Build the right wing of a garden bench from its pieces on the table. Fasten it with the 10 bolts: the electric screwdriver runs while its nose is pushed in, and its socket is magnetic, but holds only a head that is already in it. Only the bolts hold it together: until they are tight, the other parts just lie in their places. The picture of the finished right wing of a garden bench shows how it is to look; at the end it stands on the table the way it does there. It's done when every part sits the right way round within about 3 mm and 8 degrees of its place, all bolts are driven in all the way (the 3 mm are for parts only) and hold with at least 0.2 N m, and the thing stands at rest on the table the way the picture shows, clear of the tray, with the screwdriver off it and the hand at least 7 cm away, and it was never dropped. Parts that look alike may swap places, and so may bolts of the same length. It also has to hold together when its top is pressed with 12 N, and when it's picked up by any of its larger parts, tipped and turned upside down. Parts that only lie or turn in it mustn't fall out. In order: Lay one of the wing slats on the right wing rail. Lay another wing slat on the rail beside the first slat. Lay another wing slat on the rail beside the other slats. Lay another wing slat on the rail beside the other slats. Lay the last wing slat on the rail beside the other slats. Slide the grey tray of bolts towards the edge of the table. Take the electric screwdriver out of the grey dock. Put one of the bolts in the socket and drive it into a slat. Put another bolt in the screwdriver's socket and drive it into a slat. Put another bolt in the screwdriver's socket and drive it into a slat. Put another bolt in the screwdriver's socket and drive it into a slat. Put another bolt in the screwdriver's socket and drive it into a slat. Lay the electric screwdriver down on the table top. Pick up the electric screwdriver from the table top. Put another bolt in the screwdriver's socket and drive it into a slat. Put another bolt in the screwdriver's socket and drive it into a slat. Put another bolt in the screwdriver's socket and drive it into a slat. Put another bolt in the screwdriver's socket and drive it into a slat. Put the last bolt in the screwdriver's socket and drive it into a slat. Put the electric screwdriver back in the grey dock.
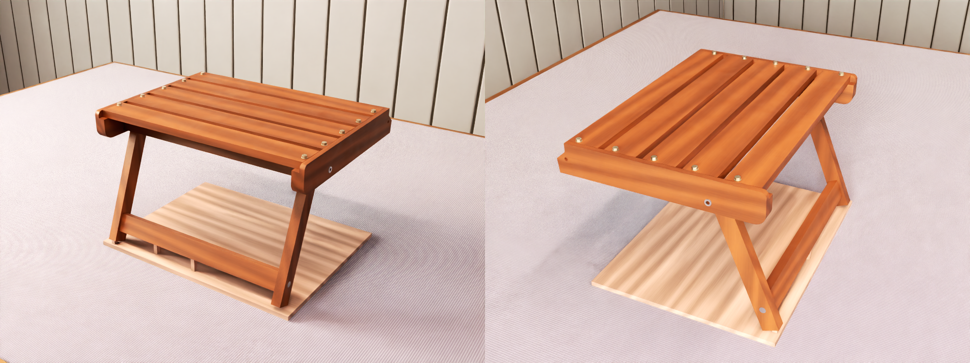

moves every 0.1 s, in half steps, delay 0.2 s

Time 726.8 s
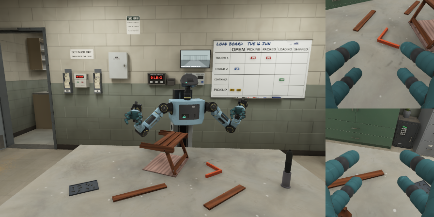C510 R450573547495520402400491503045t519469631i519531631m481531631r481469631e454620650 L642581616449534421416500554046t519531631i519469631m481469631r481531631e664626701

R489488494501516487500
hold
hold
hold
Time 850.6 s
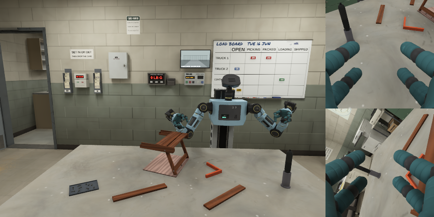C510 R537587586545511411454588487032t519476631i519524631m481524631r481476631e554633673 L713581592431534436432500573046t519531631i519469631m481469631r481531631e756626669

R534492514515472468500
R537494515517470469500
R537494515517470469500
R537494515518470471500
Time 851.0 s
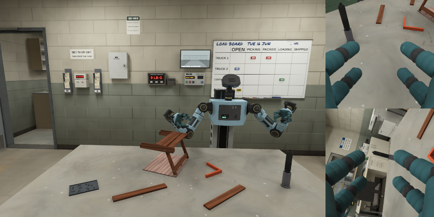C510 R543586588561507421475596489032t519476631i519524631m481524631r481476631e553632671 L713581592431534436432500573046t519531631i519469631m481469631r481531631e756626669

R531494513517474473500
R529496512514476477500
R521496509510482483500
R514496507505488487500
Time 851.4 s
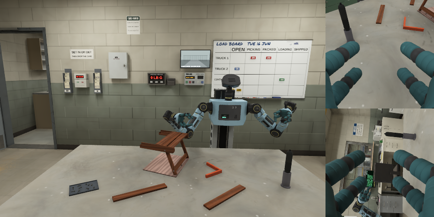C510 R548585590572503431491599495032t519476631i519524631m481524631r481476631e553631669 L713581592431534436432500573046t519531631i519469631m481469631r481531631e756626669

hold
hold
hold
R501500502
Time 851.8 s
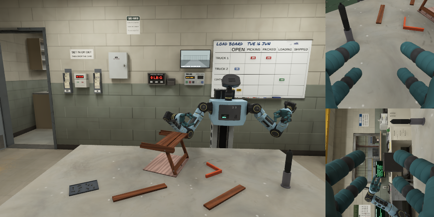C510 R551585591578500438500600500032t519476631i519524631m481524631r481476631e553631668 L713581592431534436432500573046t519531631i519469631m481469631r481531631e756626669

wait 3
B500497501
B499489504
B497479508
B496469512
